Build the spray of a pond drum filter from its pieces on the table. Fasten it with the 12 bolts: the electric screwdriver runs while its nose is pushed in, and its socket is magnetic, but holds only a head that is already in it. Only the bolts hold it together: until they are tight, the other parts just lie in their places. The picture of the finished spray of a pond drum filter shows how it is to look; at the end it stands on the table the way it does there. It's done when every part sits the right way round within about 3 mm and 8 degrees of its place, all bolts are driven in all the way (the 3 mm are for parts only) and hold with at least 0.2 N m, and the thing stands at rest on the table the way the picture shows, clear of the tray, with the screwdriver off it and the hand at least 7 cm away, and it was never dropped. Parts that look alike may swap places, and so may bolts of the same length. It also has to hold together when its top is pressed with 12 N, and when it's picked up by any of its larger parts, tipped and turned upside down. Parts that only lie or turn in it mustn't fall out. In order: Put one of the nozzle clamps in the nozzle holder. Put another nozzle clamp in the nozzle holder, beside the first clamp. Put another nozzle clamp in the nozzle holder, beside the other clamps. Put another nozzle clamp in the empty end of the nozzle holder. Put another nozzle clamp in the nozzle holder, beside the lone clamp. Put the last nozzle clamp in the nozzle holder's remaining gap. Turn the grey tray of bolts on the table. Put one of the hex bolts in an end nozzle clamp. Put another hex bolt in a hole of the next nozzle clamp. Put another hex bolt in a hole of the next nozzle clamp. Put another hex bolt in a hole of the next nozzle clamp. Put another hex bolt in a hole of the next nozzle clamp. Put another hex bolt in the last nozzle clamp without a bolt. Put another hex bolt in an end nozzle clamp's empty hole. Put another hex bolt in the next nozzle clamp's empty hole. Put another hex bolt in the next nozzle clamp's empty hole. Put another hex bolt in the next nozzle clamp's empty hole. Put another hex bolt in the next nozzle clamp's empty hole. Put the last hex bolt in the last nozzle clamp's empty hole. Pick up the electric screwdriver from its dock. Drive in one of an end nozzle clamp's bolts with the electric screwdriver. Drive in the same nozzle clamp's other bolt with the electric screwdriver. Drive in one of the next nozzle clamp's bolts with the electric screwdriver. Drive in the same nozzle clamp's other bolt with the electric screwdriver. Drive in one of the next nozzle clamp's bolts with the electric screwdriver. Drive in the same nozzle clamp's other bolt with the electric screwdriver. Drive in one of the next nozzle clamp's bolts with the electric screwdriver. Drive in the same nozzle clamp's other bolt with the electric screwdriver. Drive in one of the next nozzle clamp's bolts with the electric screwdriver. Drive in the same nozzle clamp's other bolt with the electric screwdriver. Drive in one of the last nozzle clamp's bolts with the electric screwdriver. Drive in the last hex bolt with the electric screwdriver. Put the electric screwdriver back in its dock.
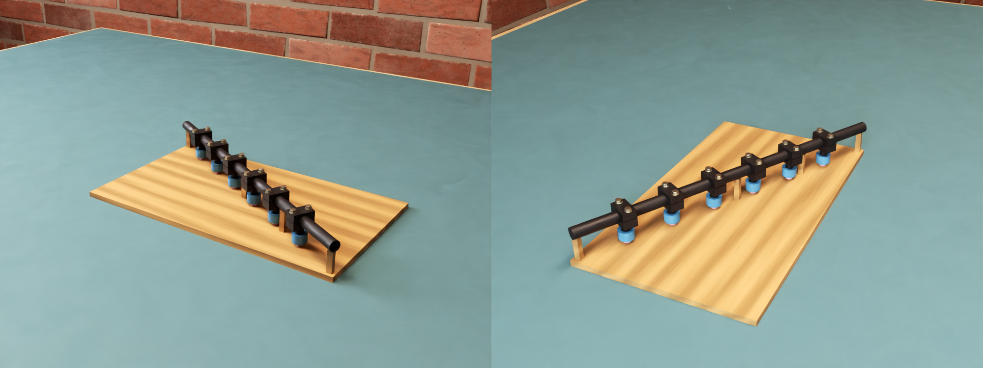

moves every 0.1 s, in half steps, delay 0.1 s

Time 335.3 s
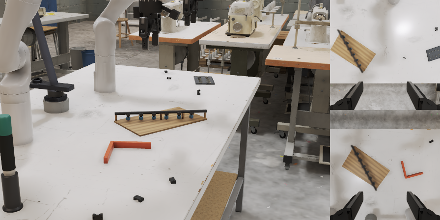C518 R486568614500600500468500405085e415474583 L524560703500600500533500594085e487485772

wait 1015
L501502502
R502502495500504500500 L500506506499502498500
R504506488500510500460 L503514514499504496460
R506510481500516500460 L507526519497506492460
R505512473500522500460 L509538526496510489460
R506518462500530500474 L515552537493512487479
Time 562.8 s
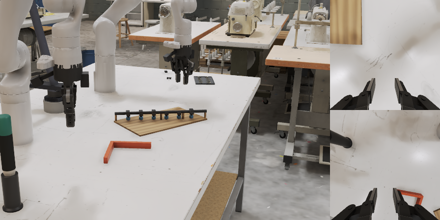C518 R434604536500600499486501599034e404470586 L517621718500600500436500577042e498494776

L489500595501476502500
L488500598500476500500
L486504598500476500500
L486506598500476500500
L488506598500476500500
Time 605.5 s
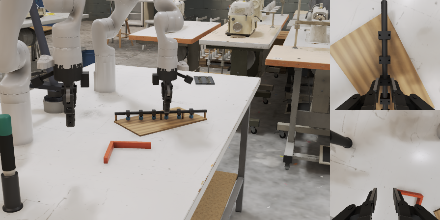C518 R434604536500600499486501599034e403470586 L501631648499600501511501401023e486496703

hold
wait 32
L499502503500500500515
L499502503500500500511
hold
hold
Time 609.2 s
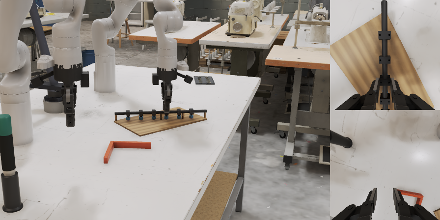C518 R434604536500600499486501599034e403470586 L500631649499600500511500401028e486496703

L501498497
hold
hold
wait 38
L500498500
L500494500
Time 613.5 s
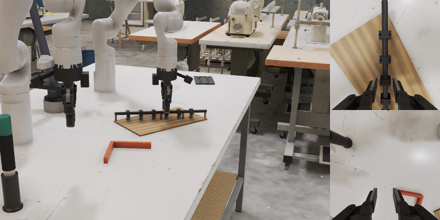C518 R434604536500600499486501599034e403470586 L500631648499600500511500401034e486496703

L503486501
L505480507500498500500
L509476520500494500500e501486525
L515474535500490500500
L523476551500486500475
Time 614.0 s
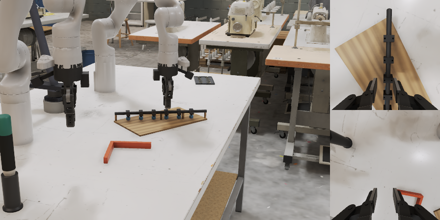C518 R434604536500600499486501599034e404470586 L502626651499600500514500401034e485494706

L529478564500480500500
L533484580501476502500
L534488590500476500500
L537492597500476500500
L539496597500474500500
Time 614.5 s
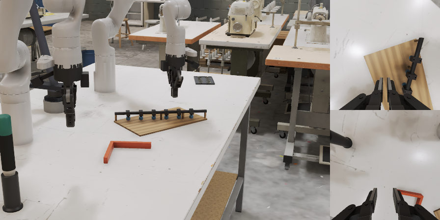C518 R434604536500600499486501599034e403470586 L509622671499600500532500405007e484487718

L540496594500474500500e506486557
L536496593500474500500
L536496593500474500500
L536500593501474502500
L539500590500474500500
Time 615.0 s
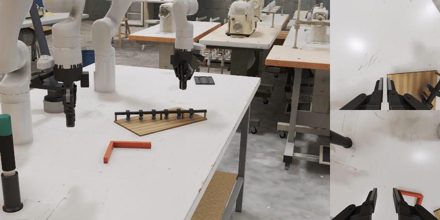C518 R434604536500600499486501599034e403470586 L519621695499600500553500415008e484483733

L536502589502476499500
L538502588502476499500
L539504590500474500500
L540504594500474500500
L537504593500474500500e512506547
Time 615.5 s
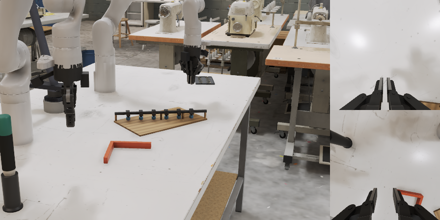C518 R434604536500600499486501599034e404470586 L529622719499600500571500430008e485482743

L537504591500474500500
L539504592500474500500
L539506592500474500500
L537508593500474500500
L536510593500476500500
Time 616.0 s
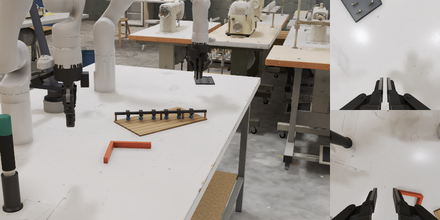C518 R434604536500600499486501599034e403470586 L539623743499600499586500448008e488483755

L537510597502476499500
L540510600502474499500e521520548
L543510595500474500500
L542512593500474500500
L541514591500474500500
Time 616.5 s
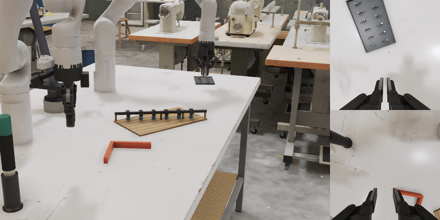C518 R434604536500600499486501599034e403470586 L549626768499600499595501469008e494488766

L541514591502474499500
L539516592502474499500
L539516584499476498500
L530520578500480500500
L524520561500484500500
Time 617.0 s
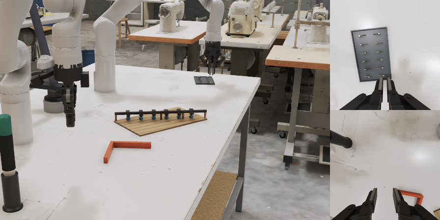C518 R434604536500600499486501599034e403470586 L559629791500600500600500491008e501497776

L517520543502488499500
L508518529502492499500
L504516511
L501510504
hold
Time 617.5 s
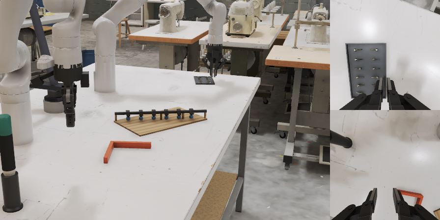C518 R434604536500600499486501599034e403470586 L562634799499600500600501499008e505503781

hold
hold
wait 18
L500502500
L503506501
L503510501
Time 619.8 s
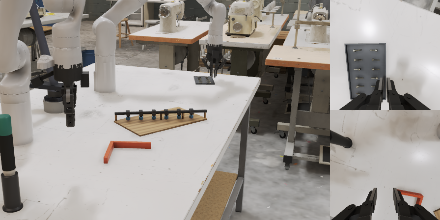C518 R434604536500600499486501599034e403470586 L562634799500600500600500499008e505503781

L501516502
L501518502
L501518502e505510513
L501512504
L501506504
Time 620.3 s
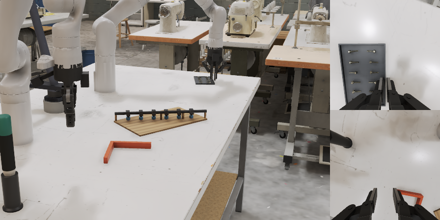C518 R434604536500600499486501599034e403470586 L562638800499600500600501499008e507505782

hold
L500502500
L500502500500498500493
hold
hold
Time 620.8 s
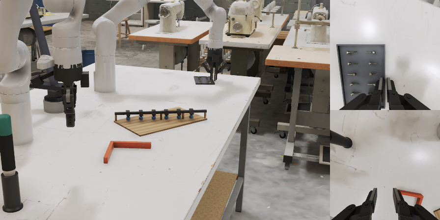C518 R434604536500600499486501599034e403470586 L562639800499600500600501499008e507506783

hold
hold
hold
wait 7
L500500500499502498500
hold
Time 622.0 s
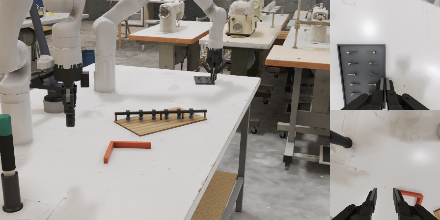C518 R434604536500600499486501599034e403470586 L562639800499600500600501499003e507506783

L502500499500504500500
L501500497500506500500
L501500496500510500500
L500500494500512500500
L499500492500516500500
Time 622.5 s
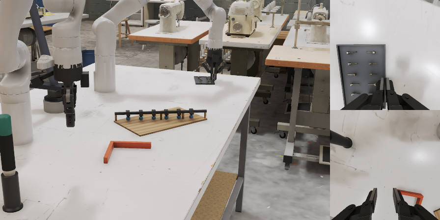C518 R434604536500600499486501599034e403470586 L562639800500600500600500497003e507506783

L499500492500518500500
L497500492500518500500
L497500491498518501500
L497500491498520501500
L499500492498520501500
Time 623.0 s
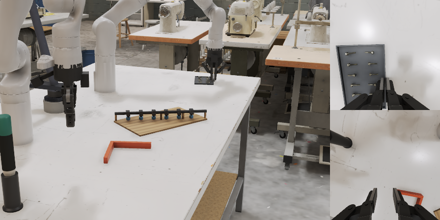C518 R434604536500600499486501599034e403470586 L562639799500600500599500486003e507506783

L499500492500520500500
L499498492500520500500
L497498492502520499500
L495498493500520500500
L496498495501520502500
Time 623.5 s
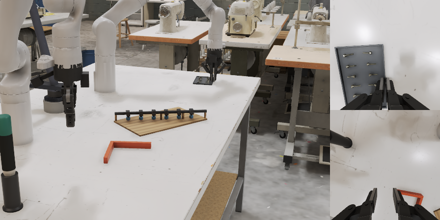C518 R434604536500600499486501599034e403470586 L562639797500600500596500472004e506505784

L495498498501520502500
L497500497500520500500
L496498495500520500500
L498500494500520500500
L498500494500520500500
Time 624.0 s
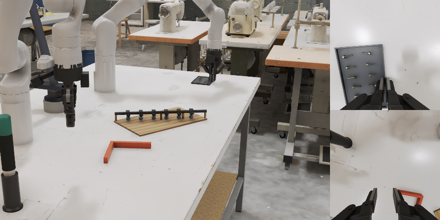C518 R434604536500600499486501599034e403470586 L561639795499600500591501459004e505505785

L498500494500520500500
L496500495499520498500
L495500493497520499500
L494500496498520501500
L494500496498520501500
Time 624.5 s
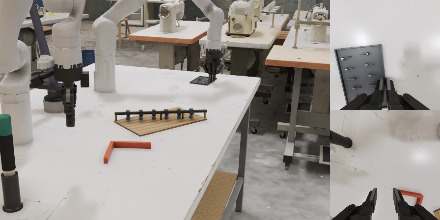C518 R434604536500600499486501599034e403470586 L560639794500600500584500446005e504504785

L494502496499520498500
L494502496500520500500
L494502494501520502500
L492500494500520500500
L491500493498522501500
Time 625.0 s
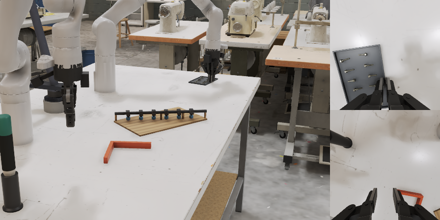C518 R434604536500600499486501599034e403470586 L559639793500600500576500435006e503503786

L492500494498520501500
L494500496499520503500
L495500498501520502500
L495502498500520500500
L492502496500520500500
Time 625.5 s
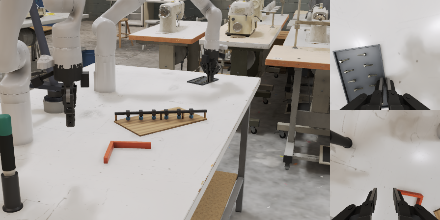C518 R434604536500600499486501599034e403470586 L557639792499600500566500425006e502503787

L492500496500520500500
L492500496500522500500
L492500496501522502500
L492500496501520502500
L495500498500518500500
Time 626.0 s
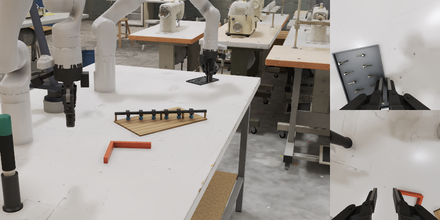C518 R434604536500600499486501599034e403470586 L556639791500600500554500416007e501502788

L495502498500516500500
L497502499498514501500
L497502497498514501500
L497502497498512501500
L497502497501510502500
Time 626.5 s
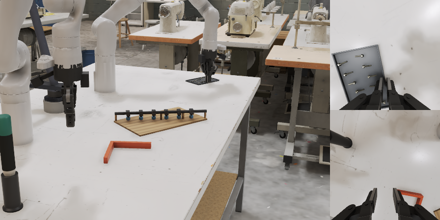C518 R434604536500600499486501599034e403470586 L555639791500600500546500411007e500502790

L499502498501508502500
hold
hold
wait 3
L500502500500506500515
hold
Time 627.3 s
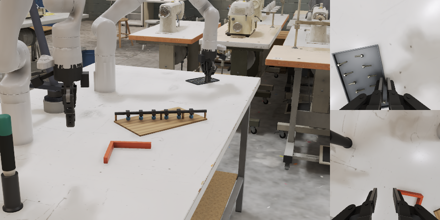C518 R434604536500600499486501599034e403470586 L554639790499600500544501410007e500502789

hold
L500502500499504498496
hold
L501498502500500500500
hold
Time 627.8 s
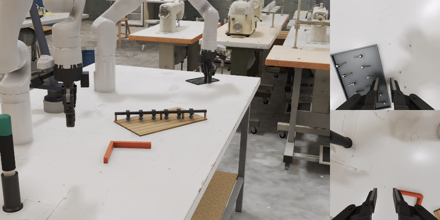C518 R434604536500600499486501599034e403470586 L554639790500600500541500409019e500502790

hold
hold
hold
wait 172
L500496500
L500492500
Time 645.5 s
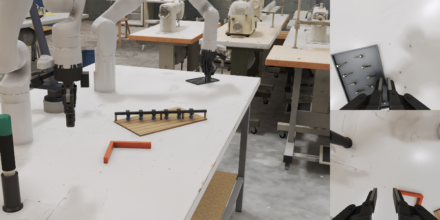C518 R434604536500600499486501599034e403470586 L554639790499600500542500409008e500502790

L501488502501504497500
L499482504501506496500
L496484508502510493500e477484508
L494484513505514490500
L493484517505520485500
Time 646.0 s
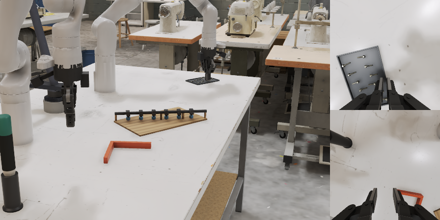C518 R434604536500600499486501599034e403470586 L554636791502600501538500407007e497500790

L492486520506526481504
L489492523505528479500
L491494522505528477500
L492494524504528475500
L493494522502528476500
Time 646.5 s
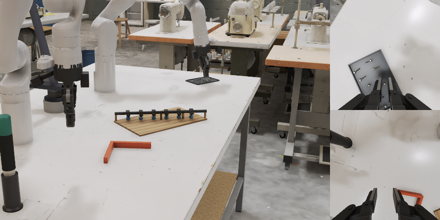C518 R434604536500600499486501599034e403470586 L552633797519598504517501401011e487493794

L490494520500528477500
L488494521500528477500
L488498521498528475500
L490498520496528476500
L492498524494528477500
